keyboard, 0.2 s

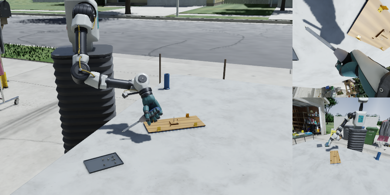R 22 583 1219, 15 25 -96, 35 89 29, 0, tips 36 63 103, 20 36 69, 6 35 69, -9 31 64, -22 31 61. Base. Camera 692, 0 35 94, 100 1 0

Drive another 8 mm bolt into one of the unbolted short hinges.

> d5 r20 s7 k3 e2 l7
